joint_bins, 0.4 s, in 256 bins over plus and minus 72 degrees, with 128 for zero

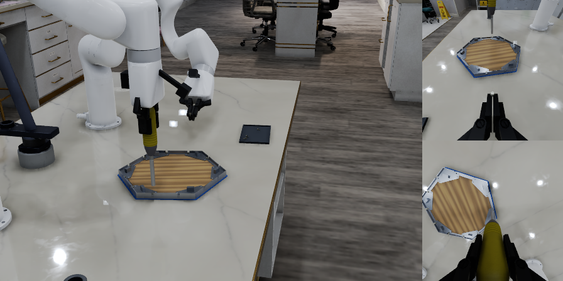R joints 24 -11 5 132 1 59 31, 413 -134 209, 0 0 -100, -5 -100 0, 34. L joints -60 13 42 143 53 63 -148, 410 259 93, 0 -85 -52, -100 0 0, 2. Camera 814 -1153 620, -22 89 -39, 97 23 -2

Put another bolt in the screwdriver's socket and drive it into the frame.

135 127 122 127 127 130 47 1 128 128 128 128 128 128 128 0
